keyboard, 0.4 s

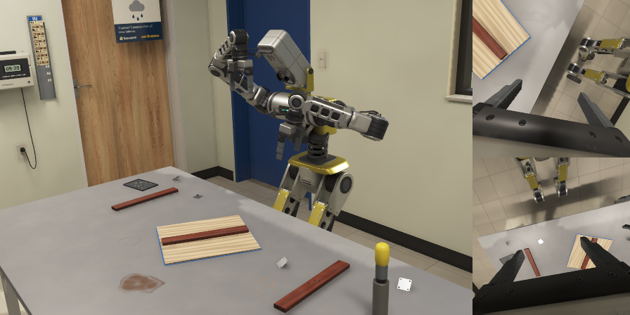R 5 306 2007, 0 100 0, 61 0 -79, 110. L 170 512 1757, -16 97 18, 63 -4 78, 110. Base. Camera 1529, -1 29 96, 100 5 0

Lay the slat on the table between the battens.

R> a12 w20 e4 L> a29 w9 e4 B 65 -4 -6.7
